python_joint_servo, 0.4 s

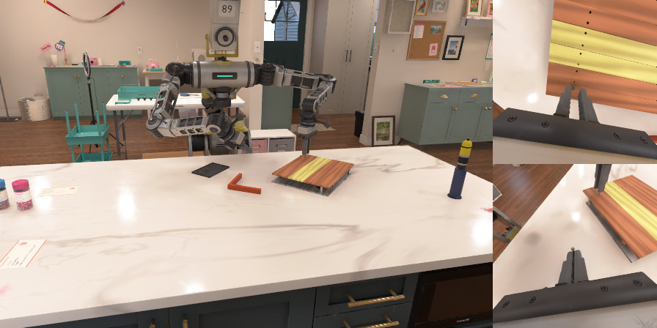R joints 45 21 -55 92 -90 76 -70, 381 50 98, -29 70 -66, 87 48 13, 2. L joints 66 74 -82 115 -103 79 -95, 367 324 72, 1 0 -100, 68 -74 1, 15. Torso joints 385. Base. Camera 1789 -300 559, -91 22 -34, 23 97 2
right.servo_j([0.783, 0.367, -0.968, 1.604, -1.572, 1.334, -1.218])
right.gripper.move(0.002)
left.servo_j([1.153, 1.284, -1.437, 2.016, -1.795, 1.376, -1.651])
left.gripper.move(0.015)
torso.move(0.385)
base.move(0.000, 0.000, 0.000)

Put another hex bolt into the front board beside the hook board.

right.servo_j([0.624, 0.118, -0.880, 1.316, -1.340, 1.197, -1.404])
right.gripper.move(0.000)
left.servo_j([1.238, 1.146, -1.384, 2.100, -1.741, 1.540, -1.623])
